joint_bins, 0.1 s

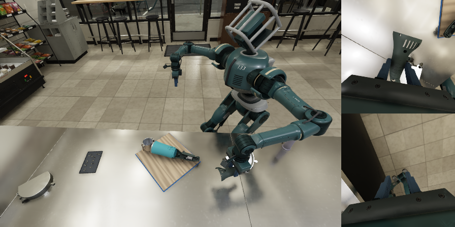R joints 89 66 -82 116 -87 97 79, 399 -289 934, -1 0 -100, -49 -87 0, 40. L joints 107 76 -113 89 -84 84 5, 435 477 887, -1 -3 -100, -11 -99 3, 38. Torso joints 332. Base. Camera 821 750 1618, -24 -71 -67, -93 37 -6

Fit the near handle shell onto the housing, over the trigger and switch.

128 128 128 128 128 128 128 93 125 116 130 124 130 127 120 0 128 128 128 128
